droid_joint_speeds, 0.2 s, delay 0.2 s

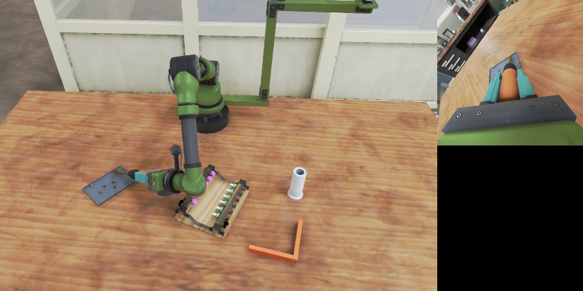R joints 8 53 12 88 -97 117 -40, 378 -163 74, -47 -78 -41, -65 62 -44, 32. Camera 1109 109 884, -74 -4 -68, -6 100 0

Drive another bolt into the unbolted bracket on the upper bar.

[-0.10, 0.01, -0.04, -0.11, 0.01, 0.10, -0.11, 0.83]
